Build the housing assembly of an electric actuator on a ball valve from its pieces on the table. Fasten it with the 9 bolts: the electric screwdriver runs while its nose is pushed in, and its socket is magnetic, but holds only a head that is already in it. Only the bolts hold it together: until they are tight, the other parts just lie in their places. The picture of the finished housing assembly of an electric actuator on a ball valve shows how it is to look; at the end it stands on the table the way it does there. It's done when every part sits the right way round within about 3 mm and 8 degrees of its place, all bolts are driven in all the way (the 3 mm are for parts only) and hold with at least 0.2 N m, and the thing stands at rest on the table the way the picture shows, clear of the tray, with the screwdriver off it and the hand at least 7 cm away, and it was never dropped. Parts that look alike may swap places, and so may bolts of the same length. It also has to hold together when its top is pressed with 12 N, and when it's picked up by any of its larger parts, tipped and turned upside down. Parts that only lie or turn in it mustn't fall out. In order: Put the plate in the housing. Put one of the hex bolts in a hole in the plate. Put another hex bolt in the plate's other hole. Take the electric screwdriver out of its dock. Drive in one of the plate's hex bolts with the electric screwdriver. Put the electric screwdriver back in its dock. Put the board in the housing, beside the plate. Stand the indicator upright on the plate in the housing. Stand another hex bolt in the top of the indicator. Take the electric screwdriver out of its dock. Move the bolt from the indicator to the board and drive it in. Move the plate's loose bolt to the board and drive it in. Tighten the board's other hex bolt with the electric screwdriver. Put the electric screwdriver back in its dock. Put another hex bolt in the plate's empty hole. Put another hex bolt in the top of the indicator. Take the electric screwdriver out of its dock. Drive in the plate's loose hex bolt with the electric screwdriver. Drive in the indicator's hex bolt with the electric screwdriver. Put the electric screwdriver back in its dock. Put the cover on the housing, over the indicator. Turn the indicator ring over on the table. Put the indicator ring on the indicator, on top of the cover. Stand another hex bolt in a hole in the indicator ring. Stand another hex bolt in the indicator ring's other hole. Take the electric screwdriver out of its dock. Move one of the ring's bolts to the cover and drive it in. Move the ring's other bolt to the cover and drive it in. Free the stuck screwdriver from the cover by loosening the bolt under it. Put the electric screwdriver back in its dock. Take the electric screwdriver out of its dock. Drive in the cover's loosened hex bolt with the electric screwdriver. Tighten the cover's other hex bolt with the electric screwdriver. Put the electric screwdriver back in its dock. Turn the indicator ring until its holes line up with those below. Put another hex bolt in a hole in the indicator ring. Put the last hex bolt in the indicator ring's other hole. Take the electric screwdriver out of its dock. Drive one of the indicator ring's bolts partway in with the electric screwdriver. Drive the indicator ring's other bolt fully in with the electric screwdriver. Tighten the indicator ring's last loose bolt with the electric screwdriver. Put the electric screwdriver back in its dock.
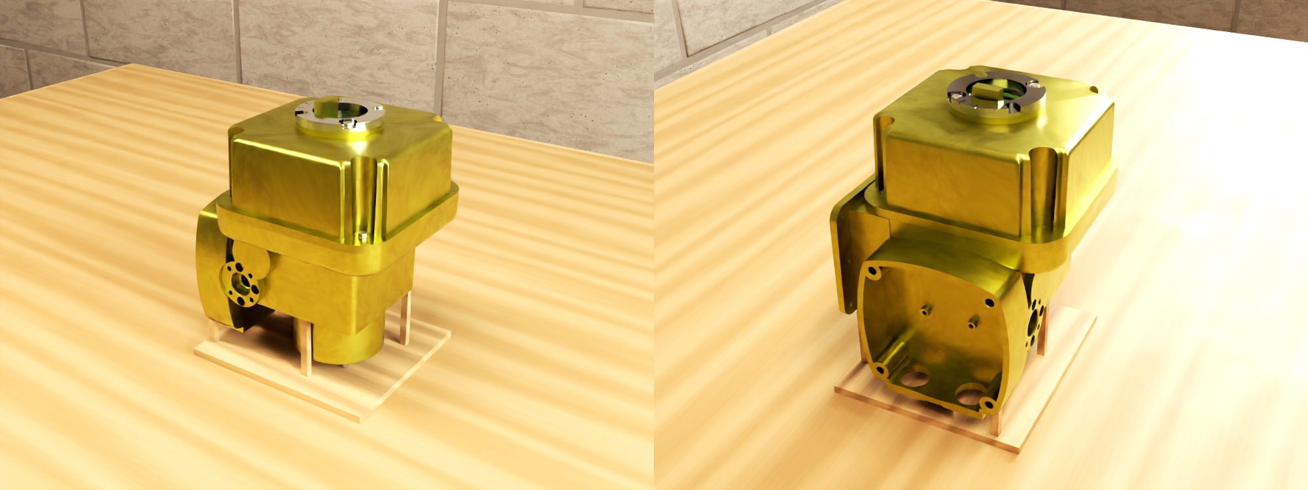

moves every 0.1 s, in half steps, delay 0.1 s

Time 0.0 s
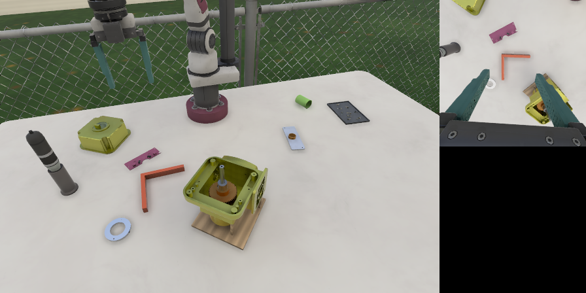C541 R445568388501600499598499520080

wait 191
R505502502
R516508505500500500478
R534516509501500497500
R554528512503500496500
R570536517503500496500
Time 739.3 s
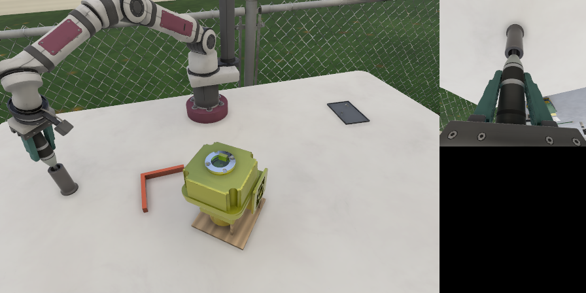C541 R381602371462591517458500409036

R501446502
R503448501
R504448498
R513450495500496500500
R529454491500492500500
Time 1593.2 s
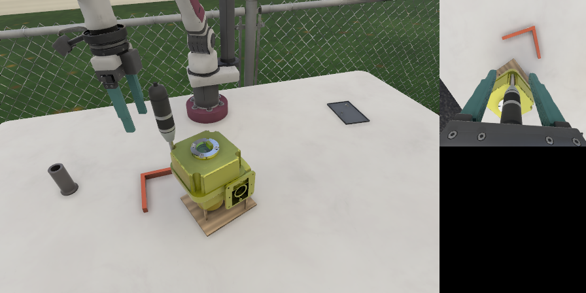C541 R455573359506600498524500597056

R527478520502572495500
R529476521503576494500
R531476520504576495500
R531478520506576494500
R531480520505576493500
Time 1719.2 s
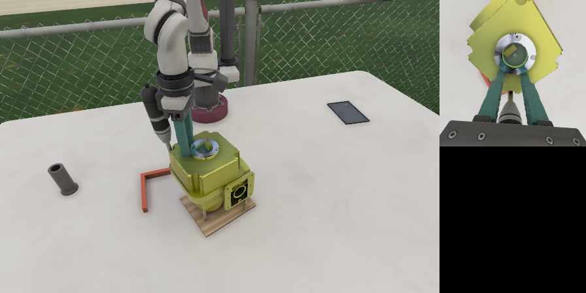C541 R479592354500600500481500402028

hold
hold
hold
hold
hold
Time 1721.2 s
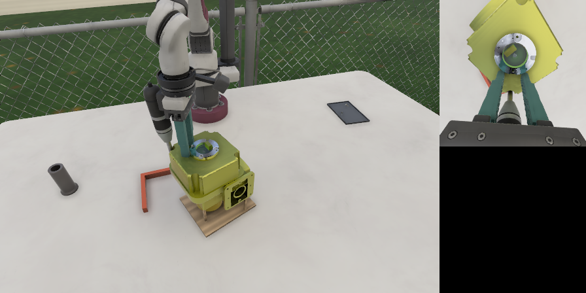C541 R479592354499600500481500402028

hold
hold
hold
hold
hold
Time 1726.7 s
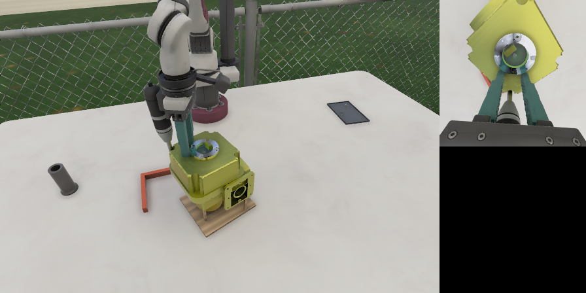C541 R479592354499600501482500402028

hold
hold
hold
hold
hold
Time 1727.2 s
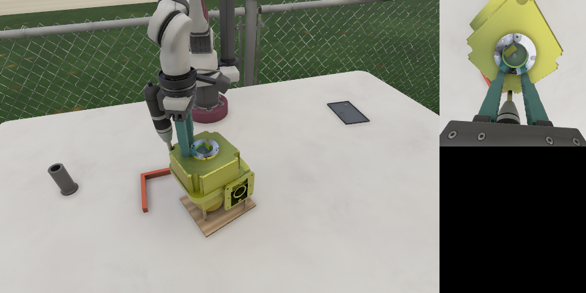C541 R479592354498600501482500402028

hold
hold
hold
hold
hold
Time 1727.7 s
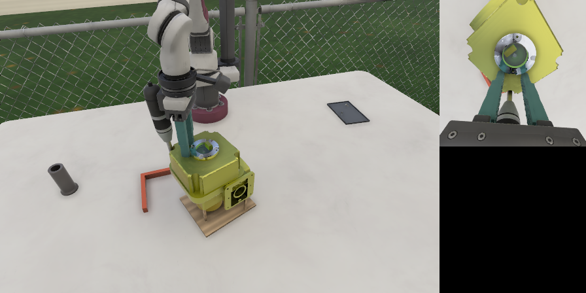C541 R479592354498600501482500402028

hold
hold
hold
hold
hold
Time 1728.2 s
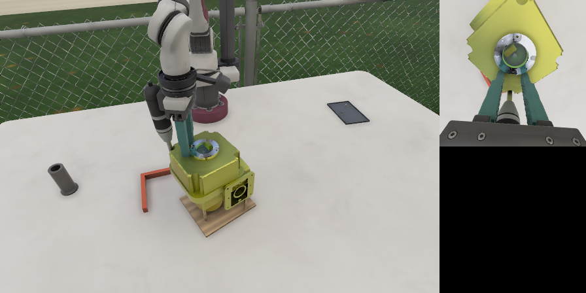C541 R479592354499600501482501402028

hold
hold
hold
hold
hold
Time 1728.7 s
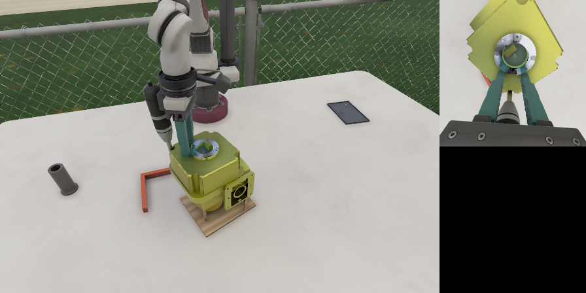C541 R479592354498600501482501402028

hold
hold
hold
hold
hold
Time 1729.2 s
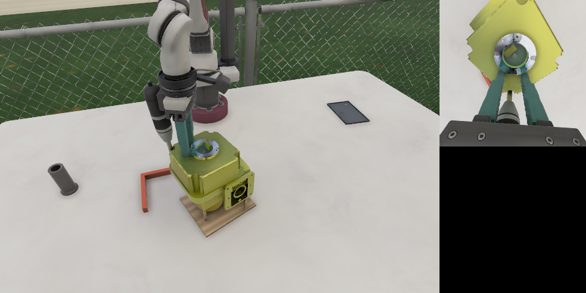C541 R479592354498600501482501402028

hold
hold
hold
hold
hold
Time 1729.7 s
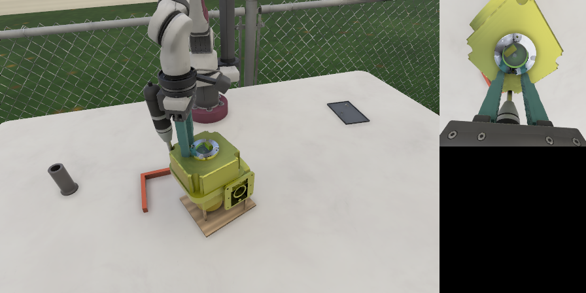C541 R479592354498600501482501402028

hold
hold
hold
hold
hold
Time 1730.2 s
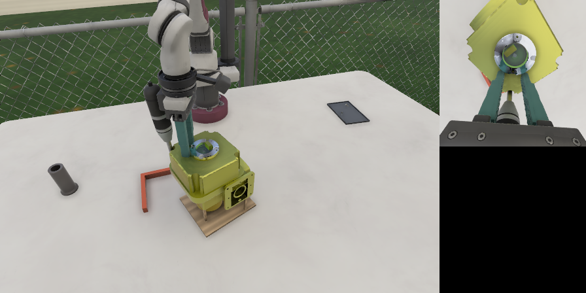C541 R479592354498600501482501402028

hold
hold
hold
hold
hold
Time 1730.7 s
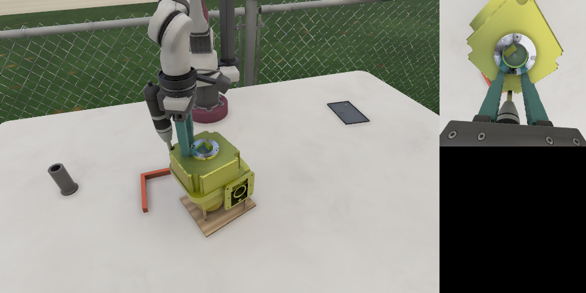C541 R479592354498600501482501402028

hold
hold
hold
hold
hold
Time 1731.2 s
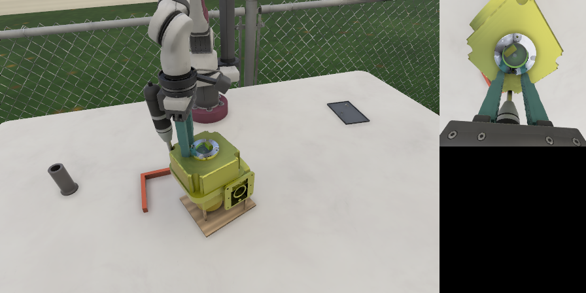C541 R479592354498600501482501402028

hold
hold
hold
hold
hold
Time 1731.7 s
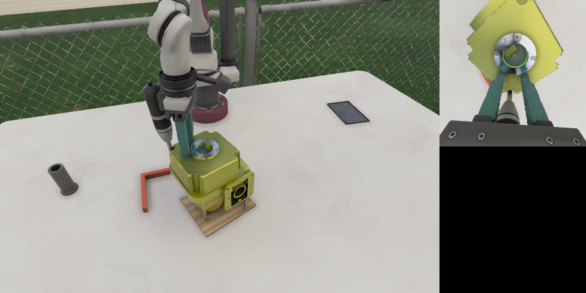C541 R479592354498600501482501402028

hold
hold
hold
hold
hold
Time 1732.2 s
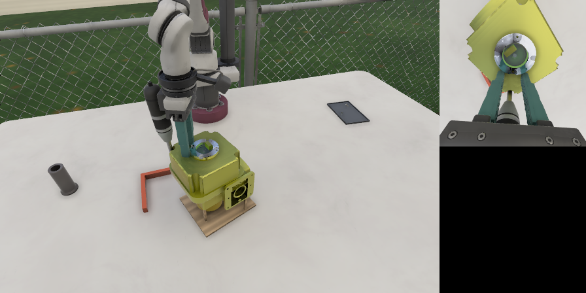C541 R479592354498600501482501402028

hold
hold
hold
hold
hold
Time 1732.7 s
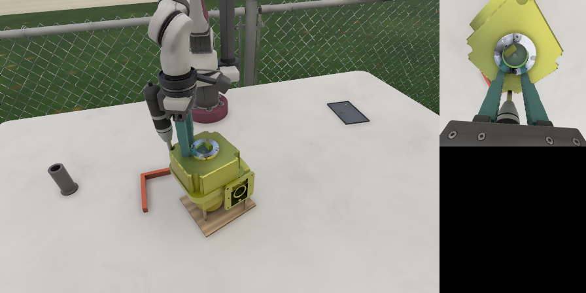C541 R479592354498600501482501402028

hold
hold
hold
hold
hold
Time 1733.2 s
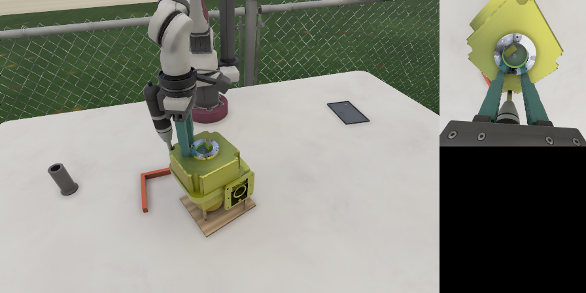C541 R479592354498600501482501402028

hold
hold
hold
hold
hold
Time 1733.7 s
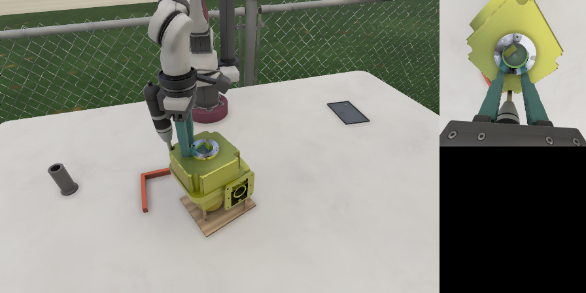C541 R479592354498600501482501402028

hold
hold
hold
hold
hold
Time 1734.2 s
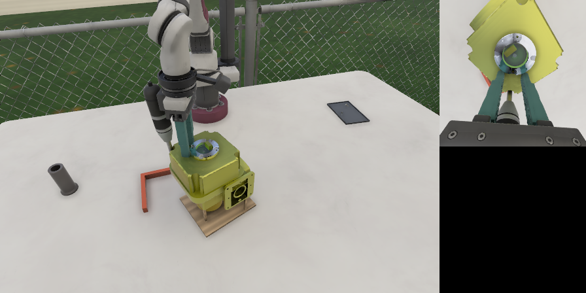C541 R479592354498600501482501402028

hold
hold
hold
hold
hold
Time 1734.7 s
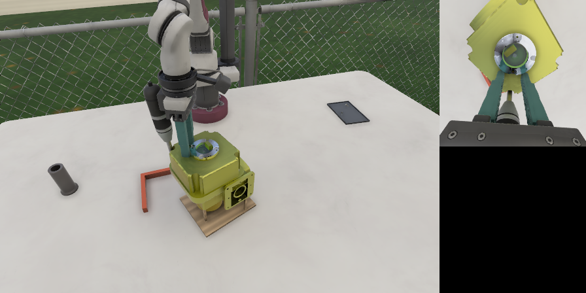C541 R479592354498600501482501402028

hold
hold
R515518503499500469500
hold
R515520503500500466500
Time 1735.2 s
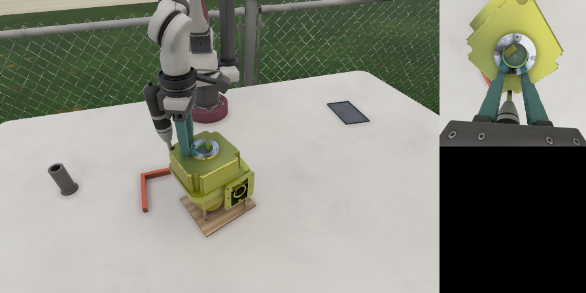C541 R479592354498600501482501402028

hold
hold
hold
hold
hold
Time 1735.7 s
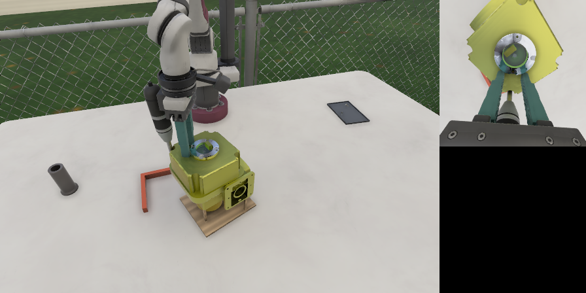C541 R479592354499600501482501402029

hold
hold
hold
hold
hold
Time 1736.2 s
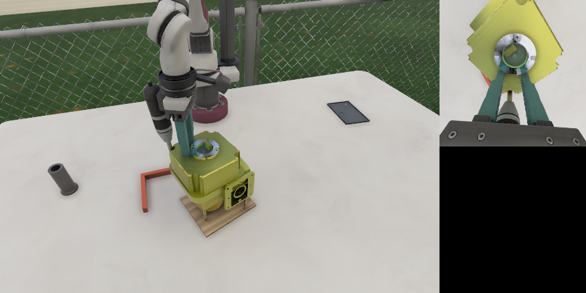C541 R479592354499600501481501402029

hold
hold
hold
hold
hold
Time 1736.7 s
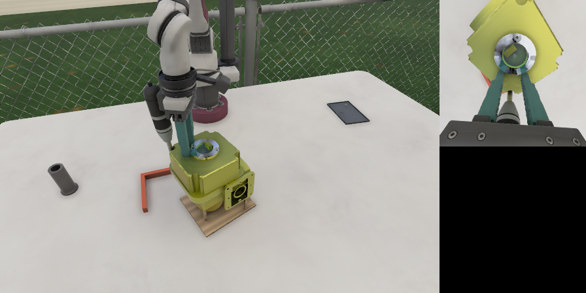C541 R479592354499600501481501402029

hold
hold
hold
hold
hold
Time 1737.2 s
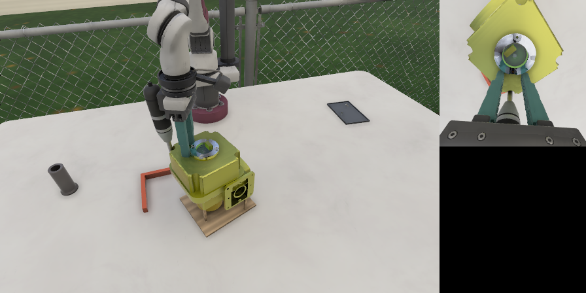C541 R479592354499600501481501402029

hold
hold
hold
hold
hold
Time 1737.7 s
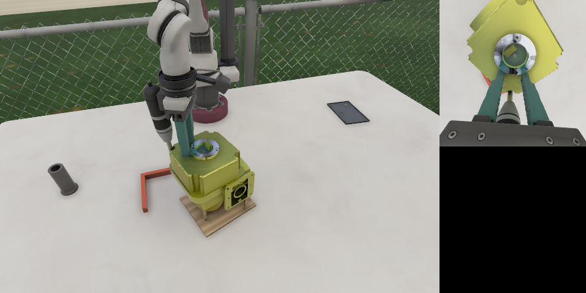C541 R479592354499600501481501402029

hold
hold
hold
hold
hold
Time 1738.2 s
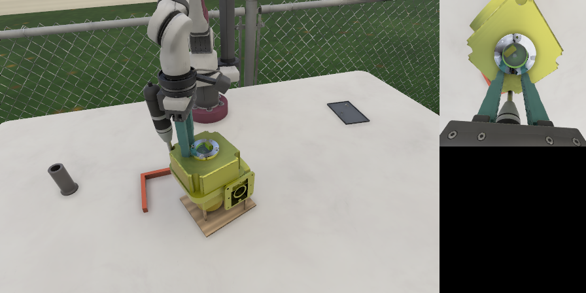C541 R479592354499600501481501402029

hold
hold
hold
hold
hold
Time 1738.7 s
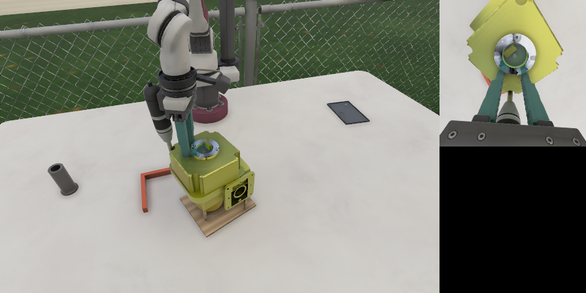C541 R479592354499600501481501402029

hold
R514520501500498466500
R514520501499498464500
hold
R514518501499498464506
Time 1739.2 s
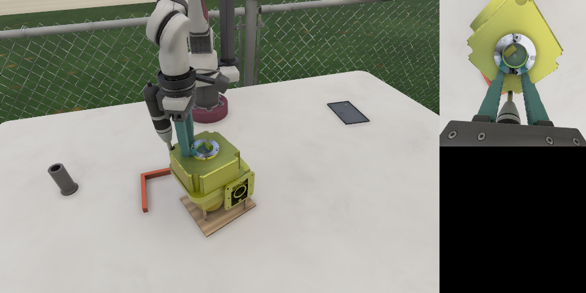C541 R481592354500600501480501402029

hold
R494520506
hold
hold
hold
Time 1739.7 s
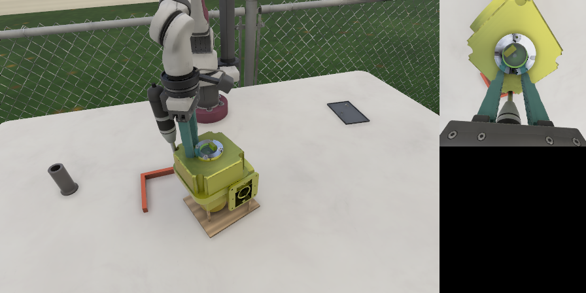C541 R481592354501600501480501402030

hold
hold
R507522505
hold
hold
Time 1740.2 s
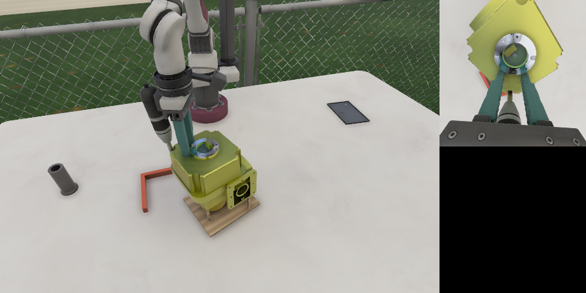C541 R479591354504600500482501402028

hold
R512522505501500472500
hold
hold
hold
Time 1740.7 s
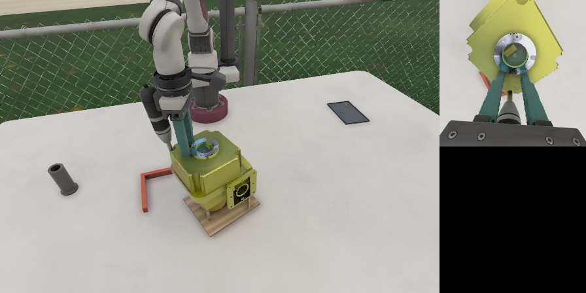C541 R479591354504600500482501402028

hold
hold
hold
hold
hold
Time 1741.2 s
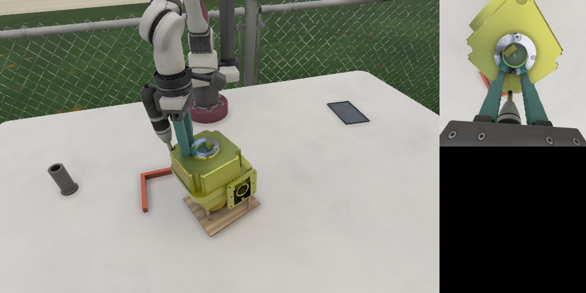C541 R479591354504600500482501402027

hold
hold
hold
hold
hold
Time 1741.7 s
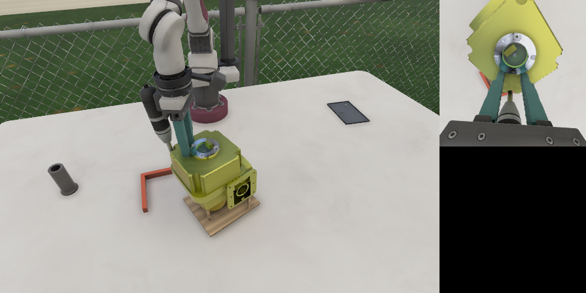C541 R479591354504600500482501402027

hold
hold
hold
hold
hold
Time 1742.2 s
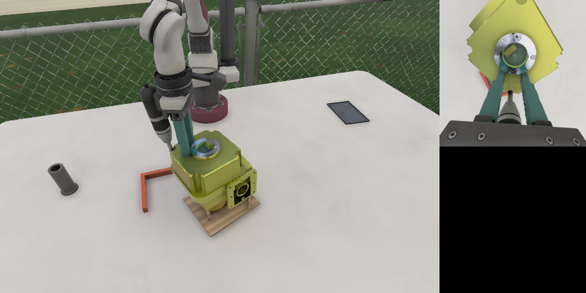C541 R479591354504600500482501402027

hold
hold
hold
hold
hold
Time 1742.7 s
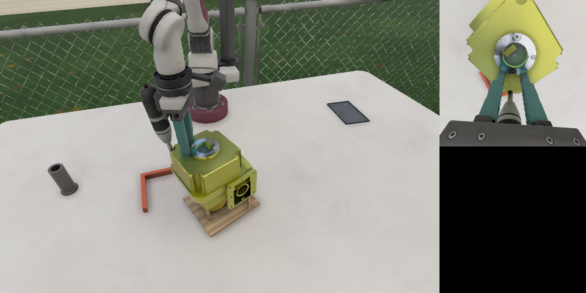C541 R479591354504600500482501402027

hold
hold
hold
hold
hold
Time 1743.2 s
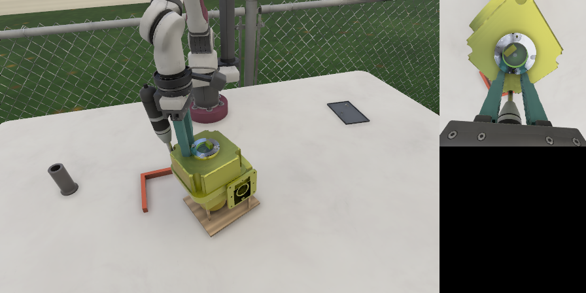C541 R480591354504600500482501402027

hold
hold
hold
hold
hold
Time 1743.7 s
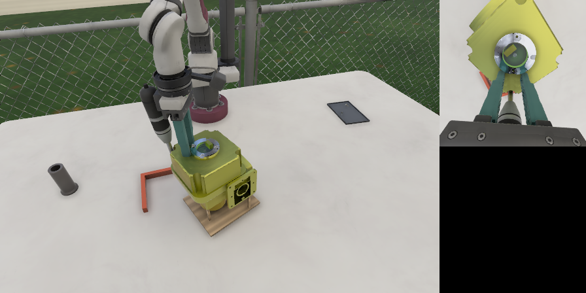C541 R480591354503600500482501402027

hold
hold
hold
hold
hold
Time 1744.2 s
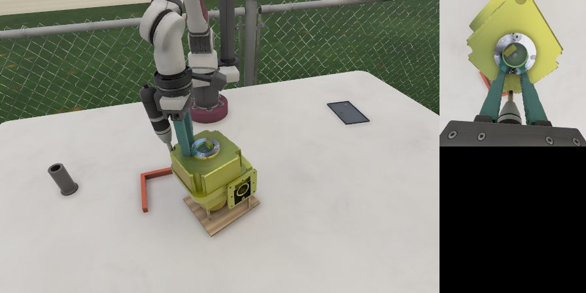C541 R480591354504600500482501402027

hold
R509522504499500478514
hold
R506522506504500482500
hold
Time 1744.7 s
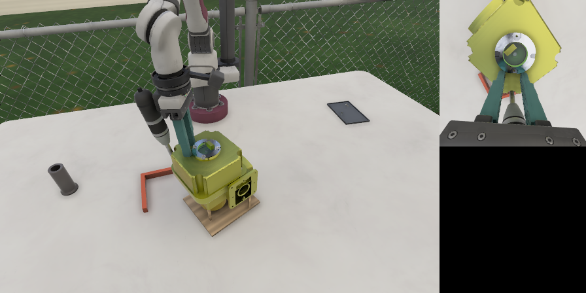C541 R481591354508600499482500402038

R503522505502500483487
hold
R502522504
hold
hold
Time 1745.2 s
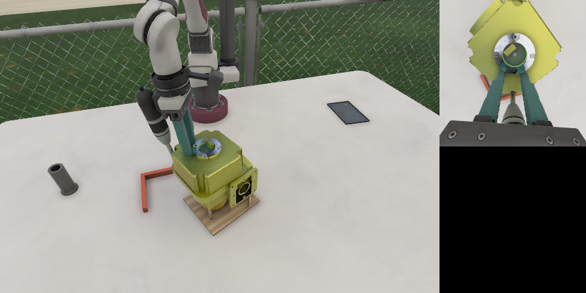C541 R480591354509600500481502402027

hold
hold
hold
hold
hold
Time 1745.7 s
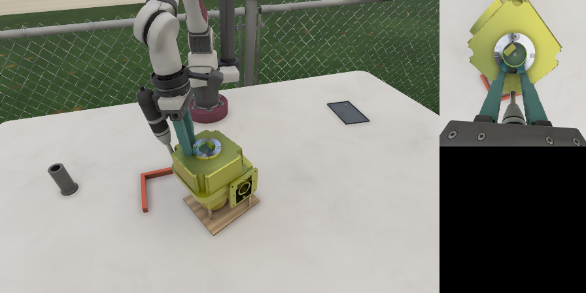C541 R480591354509600500481502402027

hold
hold
hold
hold
hold
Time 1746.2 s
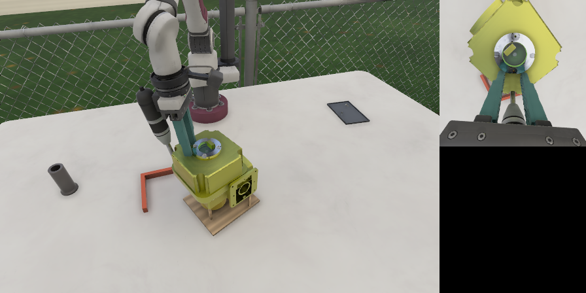C541 R480591354509600500482502402026

hold
hold
hold
hold
hold
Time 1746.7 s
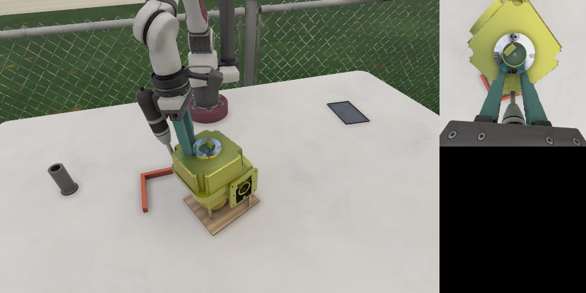C541 R480591354509600500482502402026

R503522501501498488500
R503522501501500490500
R503522501501500490500
R504522503501500490500
R502522504502500492500
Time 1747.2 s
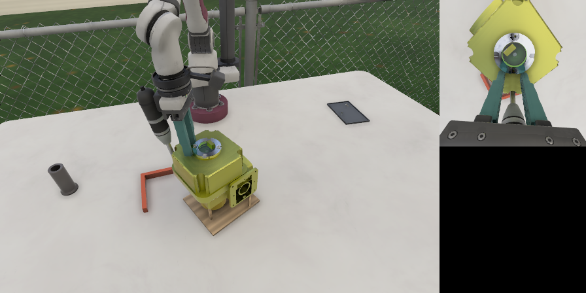C541 R480591354507600501482502402026

R501522502502500492500
R501520502502500492500
R501520502502500495500
hold
R498520501504500495500
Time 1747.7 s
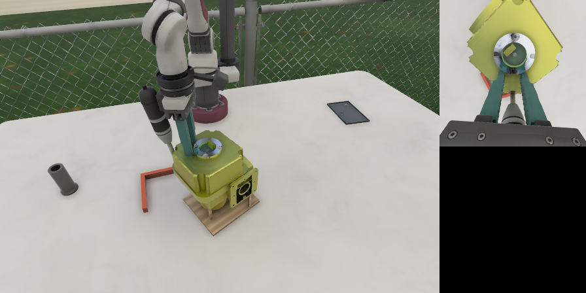C541 R481591354504600501482501402026

R498520501504500495500
R498520501503500496500
R498518501504500498500
R498518501504500498500
R498518501504500498500
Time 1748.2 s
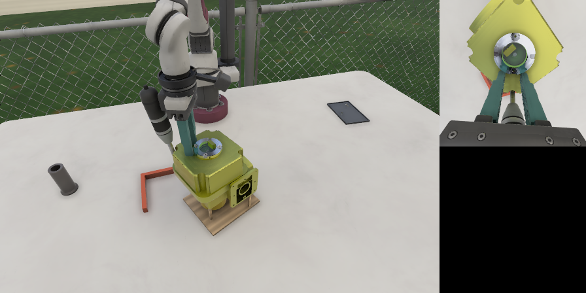C541 R481591354502600502482502402026

R498516501503502501500
R497516499503502501500
R497514499504502503500
hold
R497514499504502503500
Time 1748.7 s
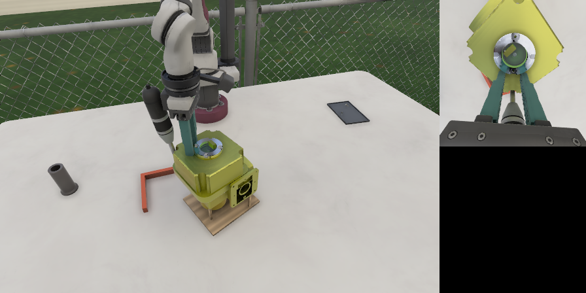C541 R481591355499600502482502402025

R496514497504502503500
R496512497505502504500
R495512498
R495510498503502505500
R495510498503502505500
